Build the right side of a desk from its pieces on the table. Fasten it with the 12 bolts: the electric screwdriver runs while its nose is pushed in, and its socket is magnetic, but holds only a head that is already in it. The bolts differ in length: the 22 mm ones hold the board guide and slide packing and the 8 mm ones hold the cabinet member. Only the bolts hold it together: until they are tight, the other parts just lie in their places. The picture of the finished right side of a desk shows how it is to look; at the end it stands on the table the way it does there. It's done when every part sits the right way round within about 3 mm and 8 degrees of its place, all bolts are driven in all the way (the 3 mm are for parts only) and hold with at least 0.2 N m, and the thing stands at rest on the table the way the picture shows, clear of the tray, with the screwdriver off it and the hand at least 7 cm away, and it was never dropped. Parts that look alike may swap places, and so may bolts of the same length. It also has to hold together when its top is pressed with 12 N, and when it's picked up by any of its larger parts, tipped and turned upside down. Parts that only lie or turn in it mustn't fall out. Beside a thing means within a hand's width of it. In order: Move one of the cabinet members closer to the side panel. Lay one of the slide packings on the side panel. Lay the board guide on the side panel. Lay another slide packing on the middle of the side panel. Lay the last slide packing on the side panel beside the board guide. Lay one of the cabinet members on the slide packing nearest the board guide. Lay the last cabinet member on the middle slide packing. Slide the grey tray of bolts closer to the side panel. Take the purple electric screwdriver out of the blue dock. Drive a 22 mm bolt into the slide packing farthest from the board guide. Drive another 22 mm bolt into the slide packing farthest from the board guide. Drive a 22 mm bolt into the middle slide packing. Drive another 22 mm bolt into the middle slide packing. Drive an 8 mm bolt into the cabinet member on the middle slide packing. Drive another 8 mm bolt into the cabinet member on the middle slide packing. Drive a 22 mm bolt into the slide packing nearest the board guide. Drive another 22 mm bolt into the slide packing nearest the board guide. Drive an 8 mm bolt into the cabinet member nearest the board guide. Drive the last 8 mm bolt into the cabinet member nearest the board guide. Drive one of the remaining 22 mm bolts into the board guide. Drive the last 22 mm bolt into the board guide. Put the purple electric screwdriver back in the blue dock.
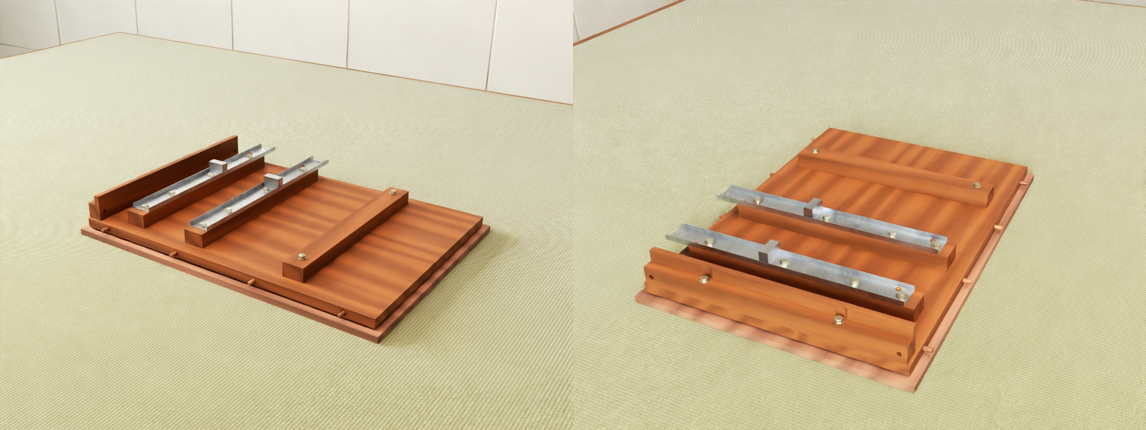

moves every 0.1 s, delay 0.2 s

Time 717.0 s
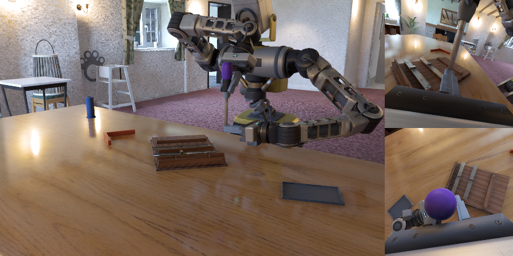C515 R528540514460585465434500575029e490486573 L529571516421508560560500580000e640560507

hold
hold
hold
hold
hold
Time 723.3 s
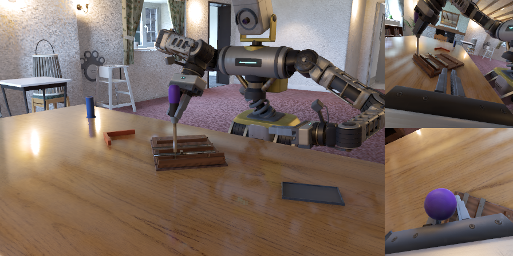C515 R487556490460585465434500575029e478502574 L561566491421509560560500580010e653554511

R500502500
R501504500
R500505501
R500506500
hold
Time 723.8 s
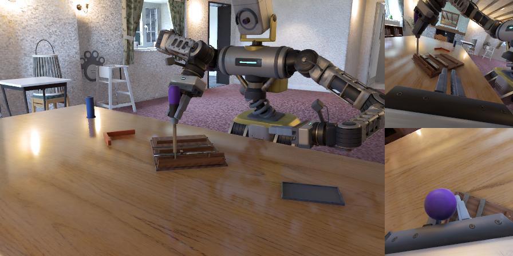C515 R487556490460585465434500575029e478502574 L561565491421509560560500580010e653554511

R500505500
hold
R501498501
hold
hold
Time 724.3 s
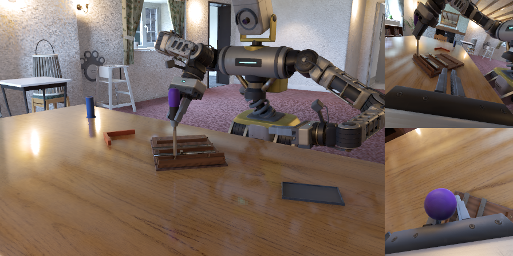C515 R487558490460585465434500575029e478503574 L561566491421508560560500580010e653554511

hold
hold
hold
hold
R500500500
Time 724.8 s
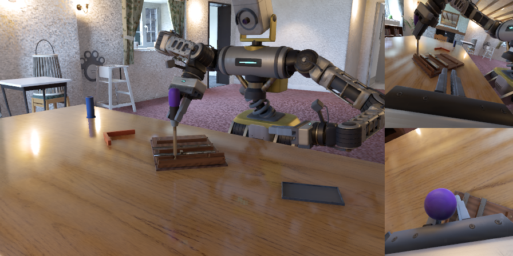C515 R487558490460585465434500575029e478503574 L561566491421509560560500580010e653554511

R500502500
R500504500
R501504501
R501503501
R501503501
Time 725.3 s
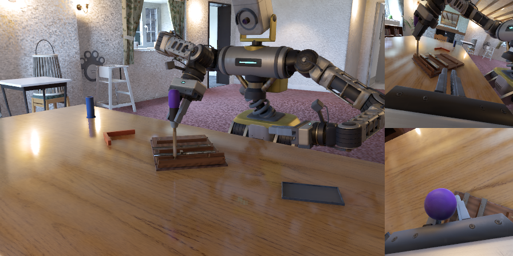C515 R487559490460585465434500575029e478503574 L561566491421509560560500580010e653554511

R500504500
R501505501
R501506501
R501506501
hold
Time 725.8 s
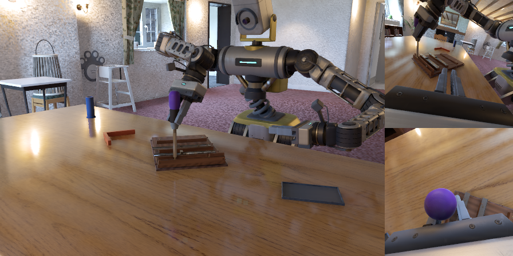C515 R487560490459584464434500575029e478504574 L561566491421509560560500580010e653554511

hold
R500505501
hold
hold
R500506501
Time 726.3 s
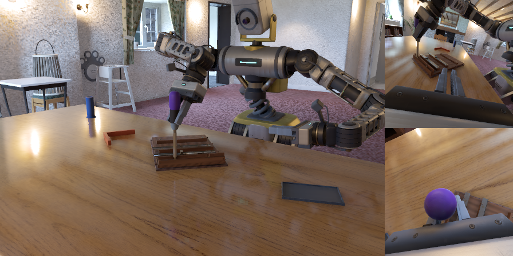C515 R487560490460584464434500575029e477504574 L561566491421509560560500580010e653554511

hold
R500506501
hold
hold
R501506500
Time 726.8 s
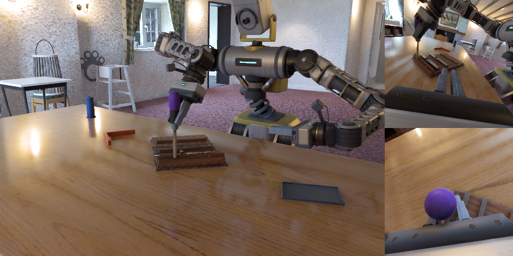C515 R487560490460584464434501575029e477504574 L561566491421509560560500580010e653554511

hold
hold
Re500499500
R501506501 Le499503501
hold
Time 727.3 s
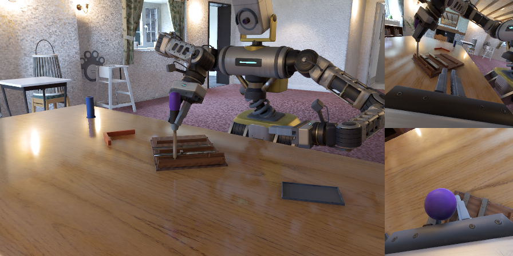C515 R487561490459584464434500575029e478504574 L561565491421509560560500580010e653554511

hold
R500505500
hold
hold
R501506501
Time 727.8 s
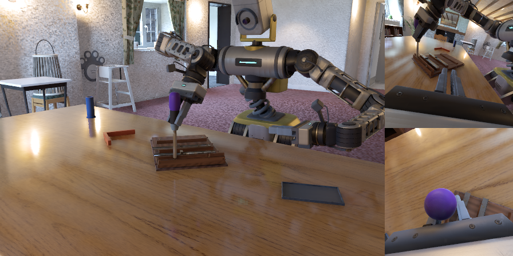C515 R487561490460584464434500575029e478504574 L561565491421509560560500580010e653555511

hold
hold
hold
hold
hold
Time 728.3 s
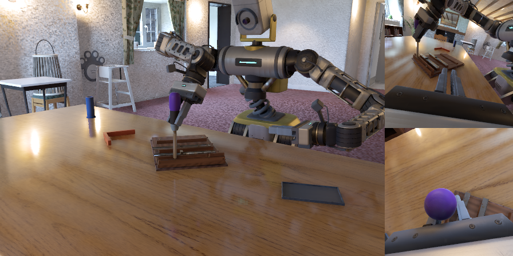C515 R487561490459584464434500575029e478504574 L561565491421509560560500580010e653555511

R501506500
hold
hold
R500506501
hold
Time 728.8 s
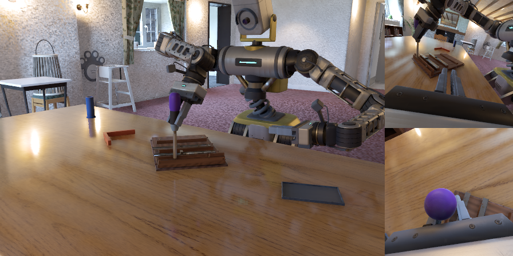C515 R487561490459584464434500575029e478504574 L561565491421509560560500580010e653555511

hold
hold
R501506500
hold
R501506501
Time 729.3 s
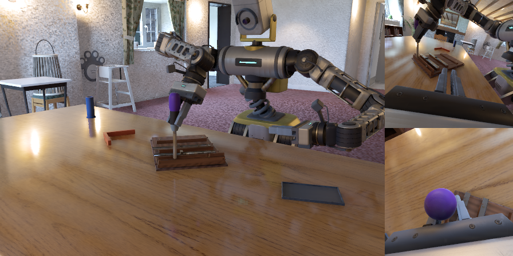C515 R487561490460584464434500575029e478504574 L561565491421509560560500580010e653555511

hold
hold
hold
hold
hold
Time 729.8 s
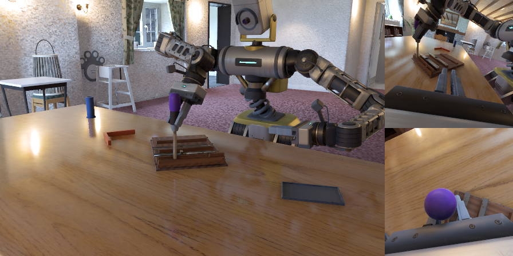C515 R487561490459584464434500575029e478504574 L561565491421509560560500580010e653555511

hold
hold
R501506501
hold
hold
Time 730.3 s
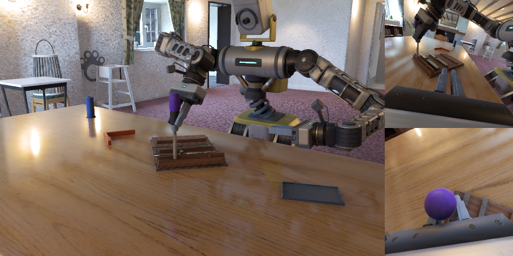C515 R487562490459584464434500575029e478504574 L561565491421509560560500580010e653555511

hold
hold
hold
hold
hold
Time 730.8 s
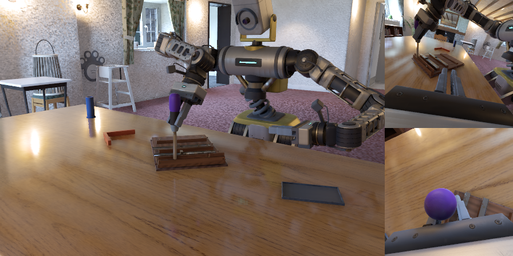C515 R487562490459584464434500575029e478504574 L561565491421509560560500580010e653555511

hold
hold
hold
hold
hold
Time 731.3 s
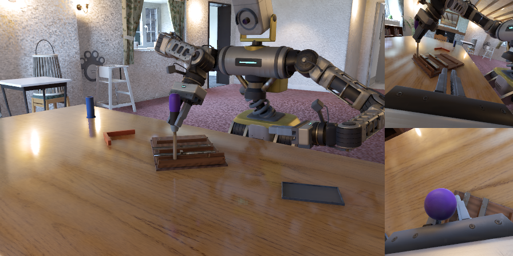C515 R487562490459584464434500575029e478504574 L561565491421509560560500580010e653555511

R500505501
hold
hold
hold
hold
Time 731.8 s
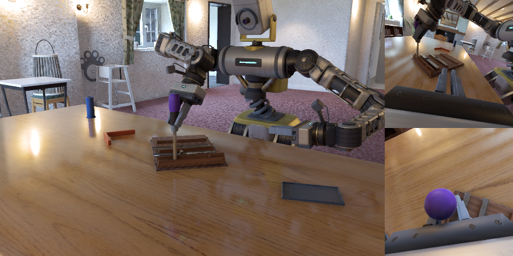C515 R487562490460584464434500575029e478504574 L561565491421509560560500580010e653555511

hold
hold
hold
hold
hold
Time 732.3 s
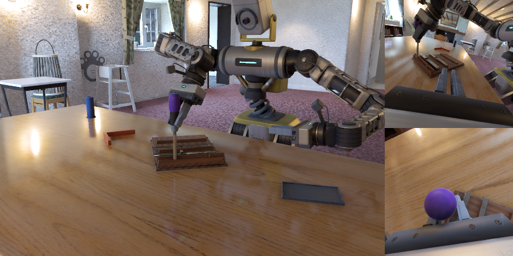C515 R487562490460584464434500575029e478504574 L561565491421509560560500580010e653555511

hold
hold
hold
hold
hold
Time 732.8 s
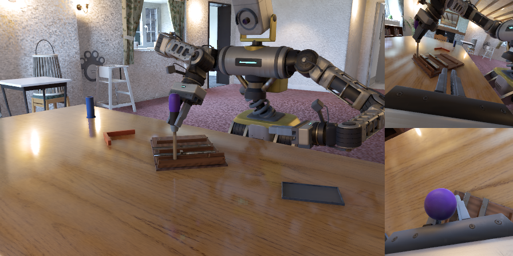C515 R487562490460584464434500575029e478504574 L561565491421509560560500580010e653555511

hold
hold
hold
hold
hold
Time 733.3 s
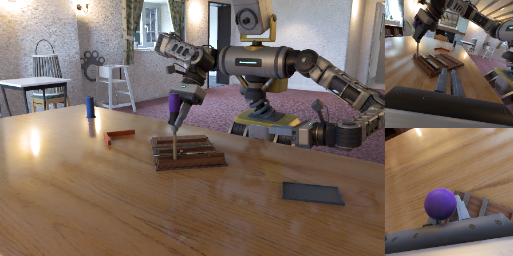C515 R487562490460584464434500575029e478504574 L561565491421509560560500580010e653555511

hold
hold
hold
hold
hold
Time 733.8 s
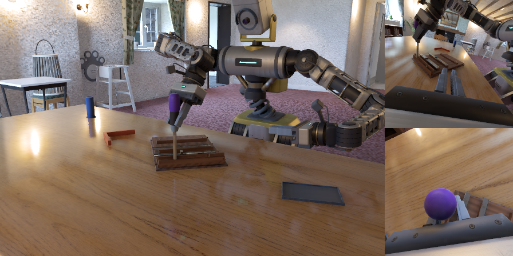C515 R487562490460584464434500575029e478504574 L561565491421509560560500580010e653555511

hold
hold
hold
hold
hold
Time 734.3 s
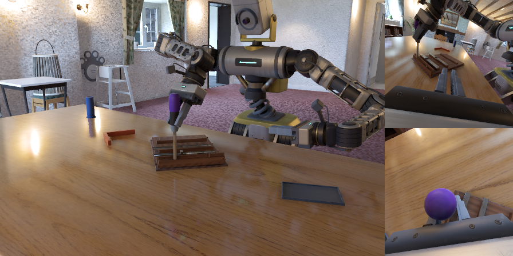C515 R487562490460584464434500575029e478504574 L561565491421509560560500580010e653555511

hold
hold
hold
hold
hold
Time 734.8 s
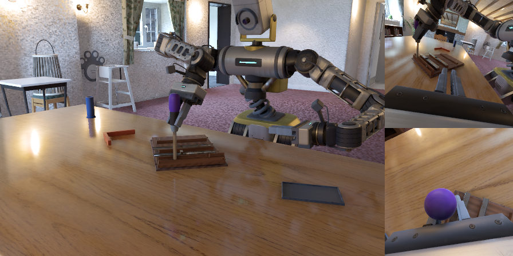C515 R487562490460584464434500575029e478504574 L561565491421509560560500580010e653555511

hold
hold
hold
hold
hold
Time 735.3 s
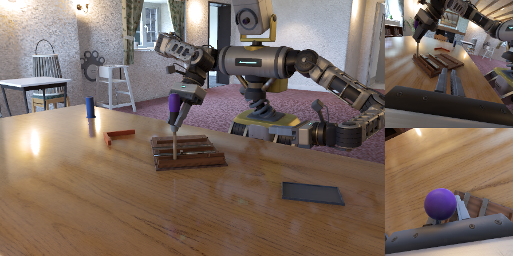C515 R487562490460584464434500575029e478504574 L561565491421509560560500580010e653555511

hold
hold
hold
hold
hold
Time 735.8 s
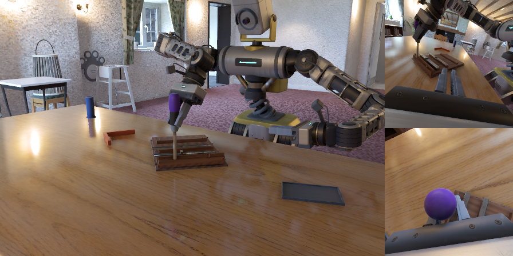C515 R487562490460584464434500575029e478504574 L561565491421509560560500580010e653555511

hold
hold
hold
hold
hold
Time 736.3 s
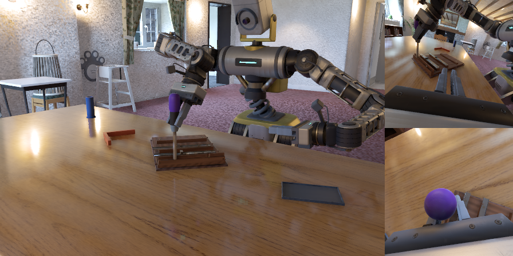C515 R487562490460584464434500575029e478504574 L561565491421509560560500580010e653555511

hold
hold
hold
hold
R501500500
